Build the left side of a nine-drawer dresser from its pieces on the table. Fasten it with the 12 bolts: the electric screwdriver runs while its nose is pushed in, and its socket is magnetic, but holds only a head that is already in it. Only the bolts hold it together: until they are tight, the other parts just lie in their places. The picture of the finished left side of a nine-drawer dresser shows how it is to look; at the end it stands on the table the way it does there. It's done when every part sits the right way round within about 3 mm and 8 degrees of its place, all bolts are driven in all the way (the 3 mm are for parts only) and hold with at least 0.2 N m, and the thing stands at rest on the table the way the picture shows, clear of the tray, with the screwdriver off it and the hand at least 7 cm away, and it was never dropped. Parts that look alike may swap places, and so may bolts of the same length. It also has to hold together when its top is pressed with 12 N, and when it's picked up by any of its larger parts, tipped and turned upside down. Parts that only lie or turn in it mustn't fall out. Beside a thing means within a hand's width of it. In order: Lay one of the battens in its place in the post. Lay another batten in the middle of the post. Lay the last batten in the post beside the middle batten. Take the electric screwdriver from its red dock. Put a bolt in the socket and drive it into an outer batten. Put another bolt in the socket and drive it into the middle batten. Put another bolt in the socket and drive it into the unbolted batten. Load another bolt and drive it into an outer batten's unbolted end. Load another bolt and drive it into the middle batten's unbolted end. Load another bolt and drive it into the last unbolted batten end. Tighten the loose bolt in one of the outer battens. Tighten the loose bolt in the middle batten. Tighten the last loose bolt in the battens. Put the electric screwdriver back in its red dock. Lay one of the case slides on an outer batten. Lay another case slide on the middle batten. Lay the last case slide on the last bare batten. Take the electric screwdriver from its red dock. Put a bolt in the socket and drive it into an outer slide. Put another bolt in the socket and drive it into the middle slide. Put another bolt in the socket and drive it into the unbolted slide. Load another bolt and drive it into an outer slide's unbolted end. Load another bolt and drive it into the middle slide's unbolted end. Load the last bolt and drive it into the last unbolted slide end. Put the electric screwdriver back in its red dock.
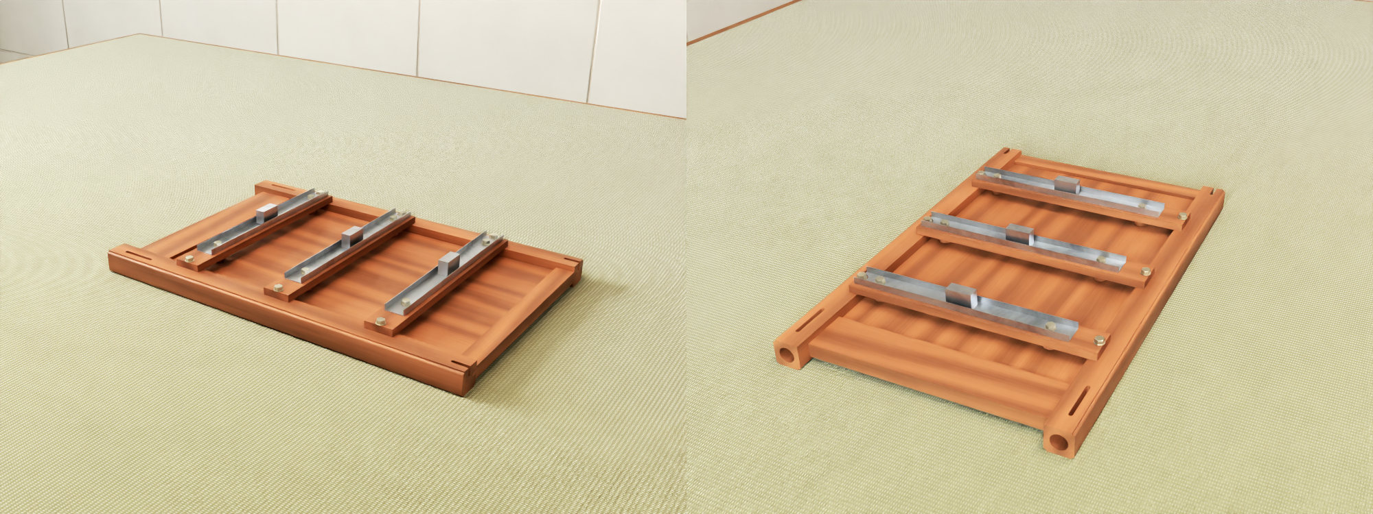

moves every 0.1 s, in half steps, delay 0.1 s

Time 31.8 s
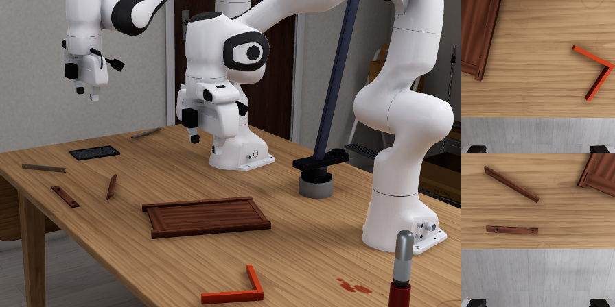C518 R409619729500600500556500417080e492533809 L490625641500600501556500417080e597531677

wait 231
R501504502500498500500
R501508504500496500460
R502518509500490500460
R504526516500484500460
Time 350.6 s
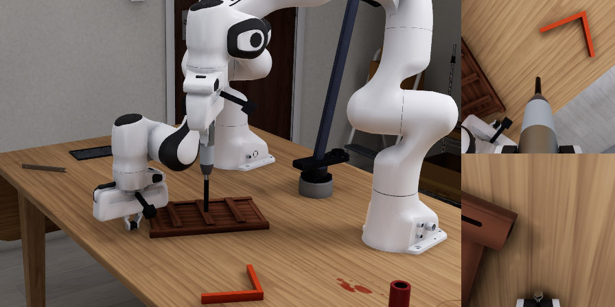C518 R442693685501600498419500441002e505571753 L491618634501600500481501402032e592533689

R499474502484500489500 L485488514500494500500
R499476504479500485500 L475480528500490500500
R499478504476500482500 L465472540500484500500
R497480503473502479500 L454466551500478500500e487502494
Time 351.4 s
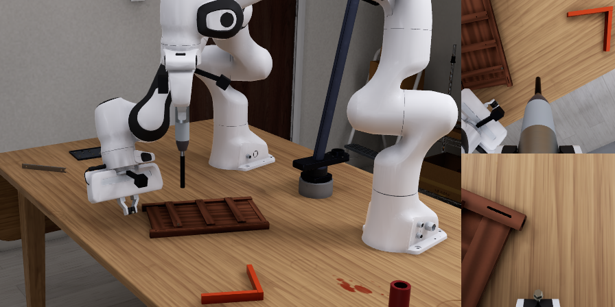C518 R441684686525590463418499442002e490559763 L473609653502600500509499400032e587533680

R498484501476502482500 L442490556502474501500e473512354
R499484502474502482500 L439496559503474503500
R497484503473500479500 L434506568502472501500
R494482505471500477500 L433512570502470501500
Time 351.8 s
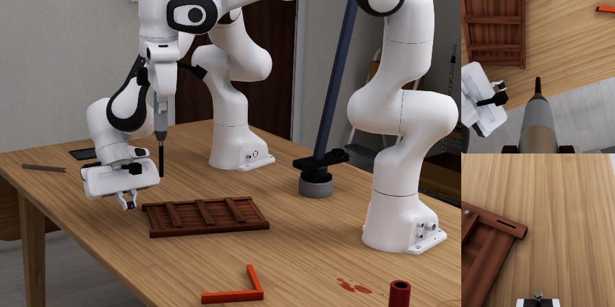C518 R441680686535577447418498443002e484557767 L460608666501600500530500405032e578538655

R496482505471500477500 L434516568500470500500
R496480505471500479500 L437522563500474500500
R498480506471500479500 L445526557500478500500
R498480506469500478500 L457526546501482502500
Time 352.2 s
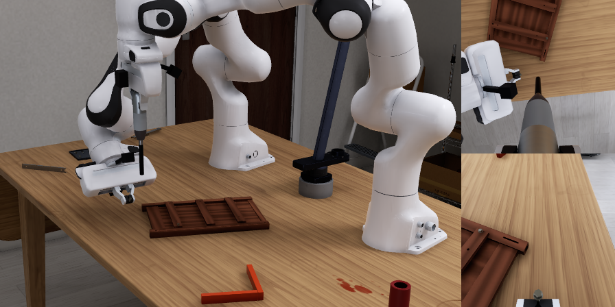C518 R440676687546558432417499444002e477557771 L447614679503600501549499413032e562547652

R498482506470500476500 L469520535501486502500
R496482505471500477500 L479514521501492502500
R498482506471500479500e472516502 L488508511500496500500
R500482500474500482500 L495502503
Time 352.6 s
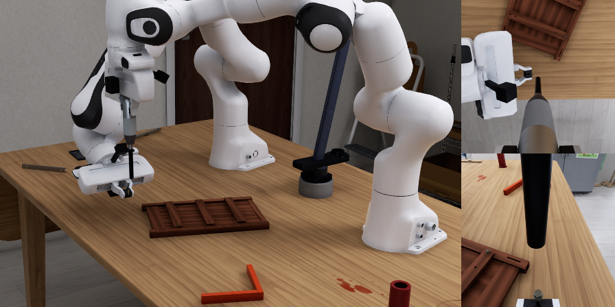C518 R440672688552534422417499444002e470559772 L442618685502600501555500417032e557551653

R503486497478500483500
R509488490483500487500
R508492488488500490500
R508496486
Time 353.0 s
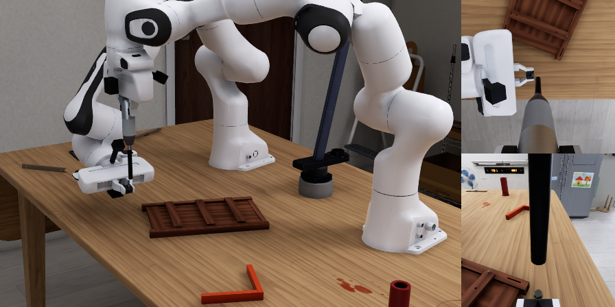C518 R441669686555518418417500444002e467562772 L442618685502600501556500417032e556551653

R507500490
R506498493
R503500497
hold
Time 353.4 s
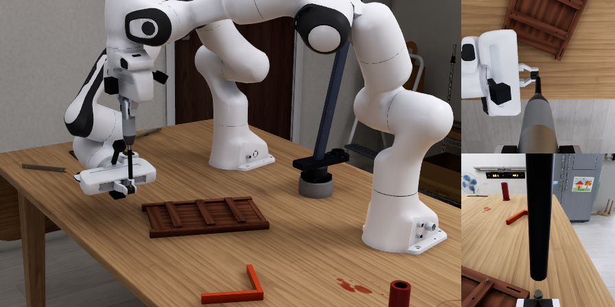C518 R442669685555518418417500444002e467562771 L442618685502600501556500417032e556551653

R500500500498500499500
hold
hold
hold
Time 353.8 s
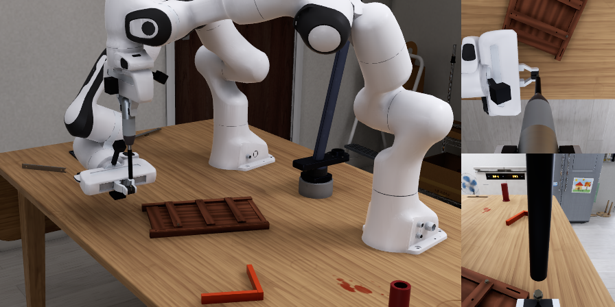C518 R442669685555517418417500444002e467562771 L442618685502600501556500417032e556551653

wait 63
L500502500
L500506500
L499510502e498506491
L499512502
L500512500
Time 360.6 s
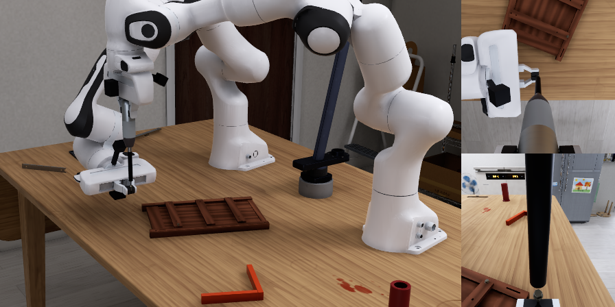C518 R442669685555517418417500444002e467562771 L442620685502600501556500417032e556552652

L500510500
L500508500
L500504500
L499502502
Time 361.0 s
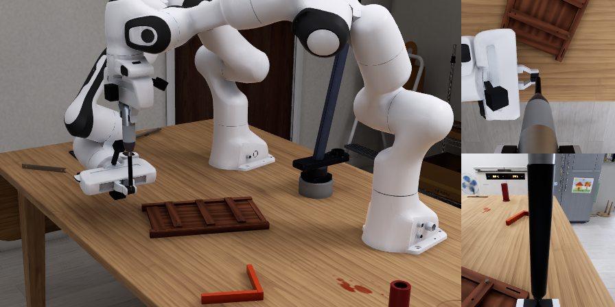C518 R442669685555517418417500444002e467562771 L442622685502600501556500417032e556552652

L499502502500504500500
L500500500500518500500
L500500500500538500500
L500500500500566500500
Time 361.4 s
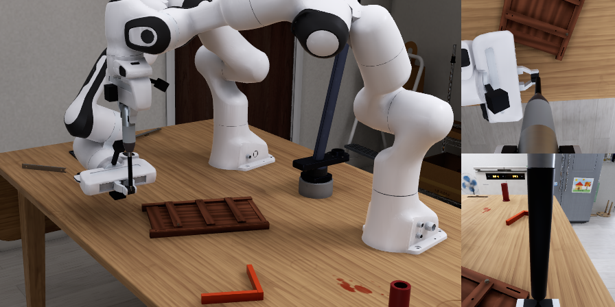C518 R442669685555517418417500444002e467562771 L442622685502600501543500410032e555553651

L500500500500586500500
L500500500502598501500e495514475
L500500500500604500500
L502500501500608500500
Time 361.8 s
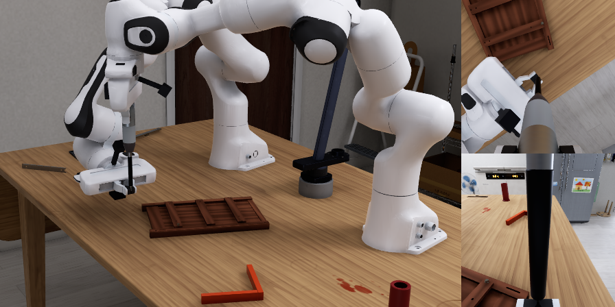C518 R442669685555517418417500444002e467562771 L442622685502600500472500404032e554555647

L502500501502602501500e497516474
L501500498502586501500
L500498500502564501500
L499498502500532500500
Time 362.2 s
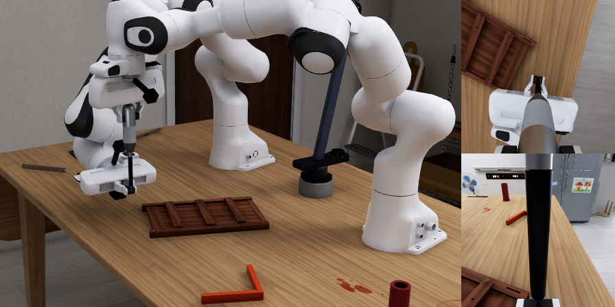C518 R442669685555517418417500444002e467562771 L442622685501600499419500441032e554558643

L500498500500508500500
hold
L500498500502500501500
hold
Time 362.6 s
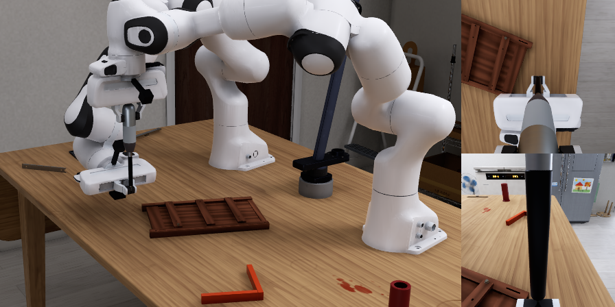C518 R442669685555517418417500444002e467562771 L442622685501600499417500444032e554558643

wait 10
L500500500
hold
L500500500500488500500
L498500499500470500500
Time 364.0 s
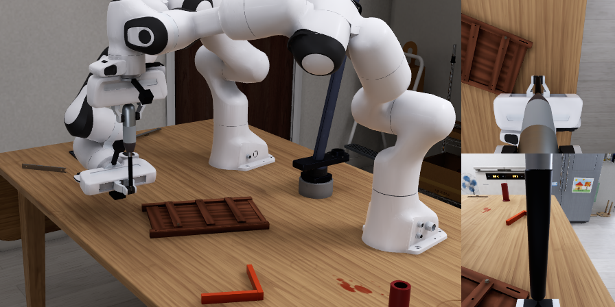C518 R442669685555517418417500444002e467562771 L442622685501600499419500441032e554558643

L498498499502444501500
L498498499502420501500e502490513
L499496502500406500500
L499496502500398500500
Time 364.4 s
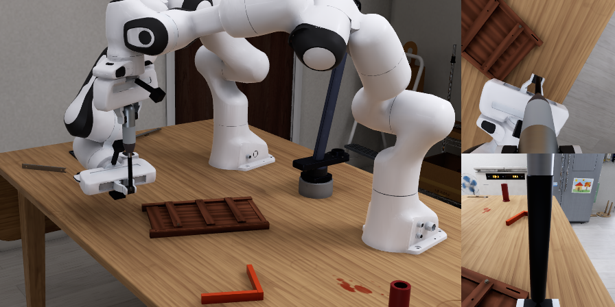C518 R442669685555517418417500444002e467562771 L442623685502600500462501407032e554556646

L499496502500394500500e504486520
L500496500500394500500
L500496500500408500500
L500496500500426500500
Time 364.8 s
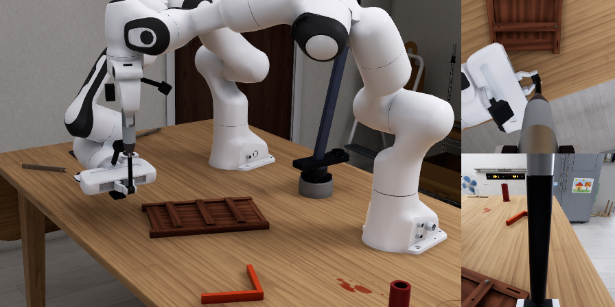C518 R442669685555517418417500444002e467562771 L442623685502600501538501407032e555553651

L500496500500454500500
hold
hold
L500496500500500500500
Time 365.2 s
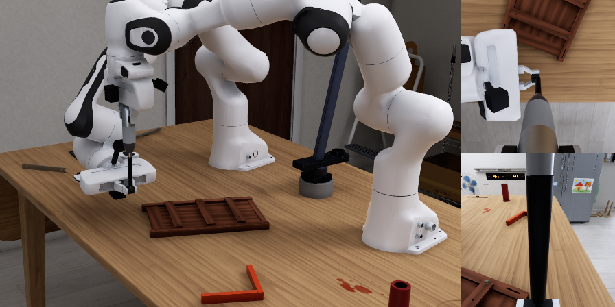C518 R442669685555517418417500444002e467562771 L442623685502600501556500417032e556552652

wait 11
R500502500502500501514
R500502500502500501513
R500502500500500500500
hold
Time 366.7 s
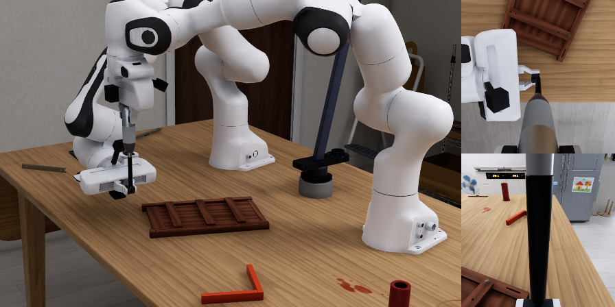C518 R442669685555517418417500444015e467562771 L442622685502600501556500417032e556552652

hold
L500496500
L500490500
L500482500
L502476501
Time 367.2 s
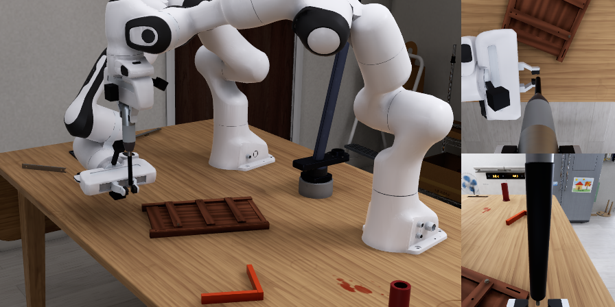C518 R442669685555517418417500444015e467562771 L442621685502600501556500417032e556551653

L500478500e503498497
L500484500
L500492500
hold
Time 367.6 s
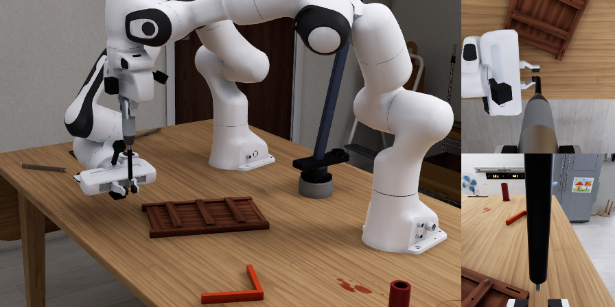C518 R442669685555517418417500444015e467562771 L442617685502600501556500417032e557551652

hold
hold
hold
hold
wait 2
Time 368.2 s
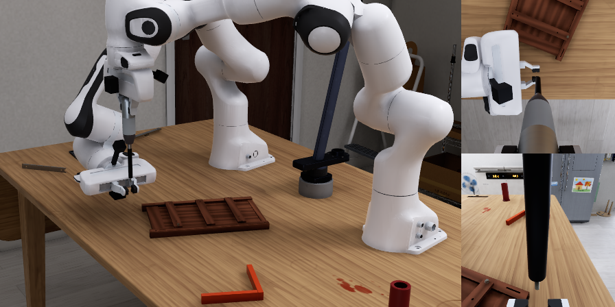C518 R442669685555517418417500444015e467562771 L442617685502600501556500417032e557551653

hold
hold
hold
hold
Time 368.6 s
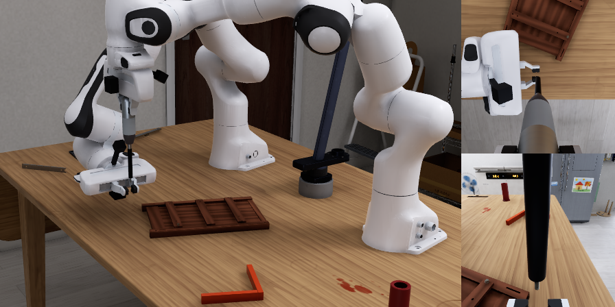C518 R442669685555517418417500444015e467562771 L442617685502600501556500417032e557551653

hold
hold
hold
hold
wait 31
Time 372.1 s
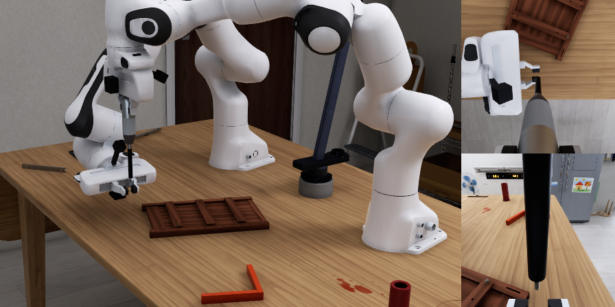C518 R442669685555517418417500444015e467562771 L442617685502600501556500417032e557551653

hold
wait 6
R497498503 L506500500500502500500
R496498507 L515504498500506500500
R490496518502500501500 L526508497500512500500
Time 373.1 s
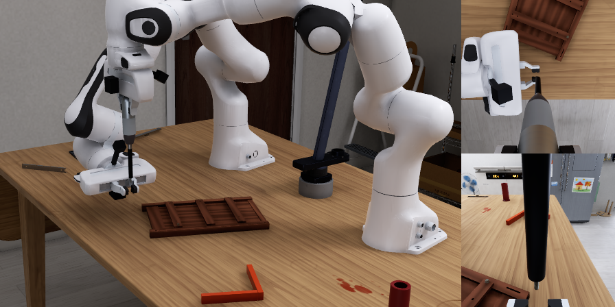C518 R442669685555517418417500444015e467562772 L443617685502600501555500416032e558550652

R485496531503500503500 L539512497500518500500
R476496547505500504500 L552514499500524500500
R473502563509500505500 L566518497500528500500
R468504578514500508500 L572520496500530500500
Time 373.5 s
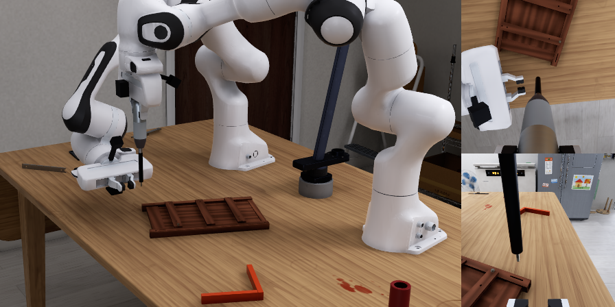C518 R438668693555521419417500444015e466559776 L452621685501600501541501409032e567544653

R464504587519500512496 L574522497500530500500e562464516
R463506595523500513500 L573520499499530498500
R468508599523500513500 L571516498499530498500
R471506596523500513507e515472527 L567514499500528500500e557474534
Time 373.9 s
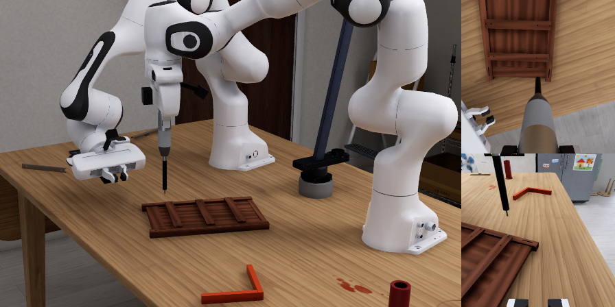C518 R431670712551537422416501445011e468552783 L468625684501600501519501402032e580536659

R474502588521498513500 L565516499501526498500e548488485
R471502589523498513500 L565516499501526498500
R466504599525500516500 L565516501500530500500
R465502602525500516500 L558524501500528500500
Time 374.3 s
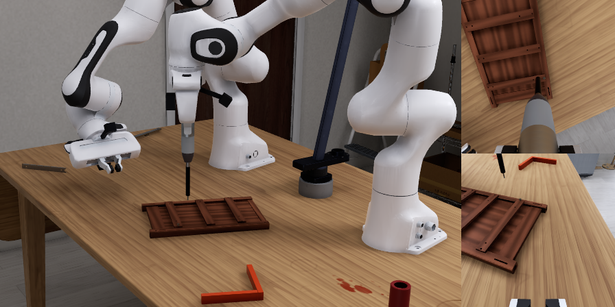C518 R425670732547553430416501445011e471547789 L482629684501600500498500400032e590535651

R467502603525500516500 L548532500501522498500
R467502603525500514500 L535534500501516498500
R467502603525500514500 L525530499500510500500
R465502604525500516500 L515522500500506500500
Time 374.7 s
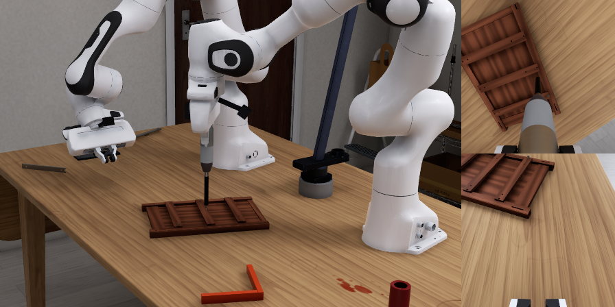C518 R417671754540569440416502446011e473542797 L491636684501600500483500402032e593537645

R465500602525500516500 L506514500
R467502603525500516500 L502506501
R468502601525500516500e509490517
R468504601525502516500
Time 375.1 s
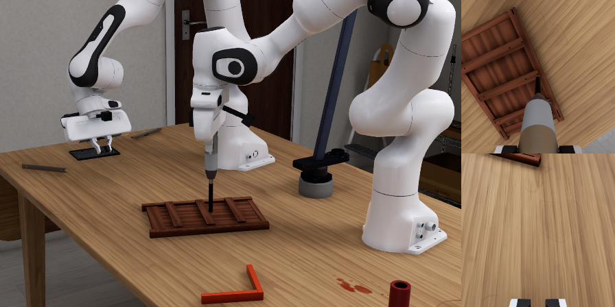C518 R410671776531582453416501447011e474540802 L493639684501600500481500402032e593537645

R468504601526502516500
R465508602526500516500
R465512602525500514500
R470520602525502514500
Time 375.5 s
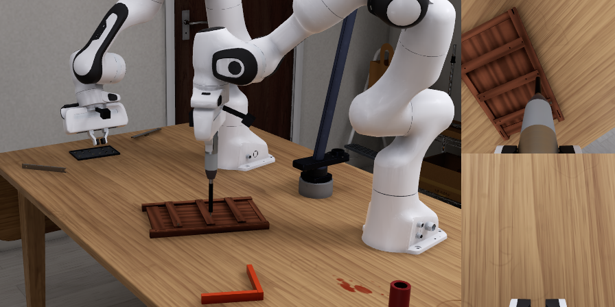C518 R403672798521592468415501447011e474539805 L493639684501600500481500402032e593537645

R470524600525502516500
R469530597525500516500
R468532595523500515500
R469536591523502515500
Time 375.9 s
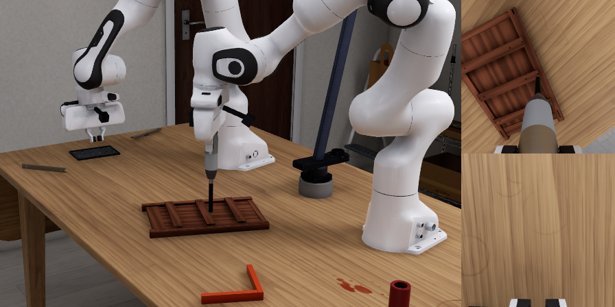C518 R397677819511598484415501448011e467543802 L493639684501600500481500402032e593537645

R472536586521502515500e455536476
R479534571517500511500
R482530553514500508500
R488524534509502505500
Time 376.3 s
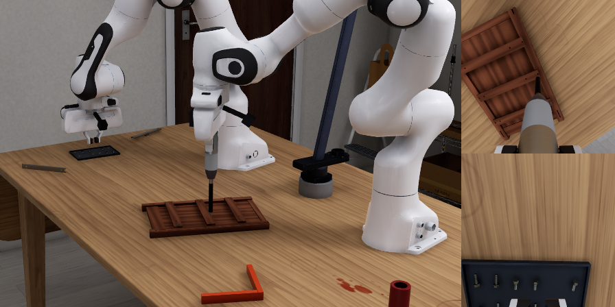C518 R392685836502600497414500449011e459550799 L493639684501600500481500402032e593537645

R491516516505502504500
R496508505
hold
hold
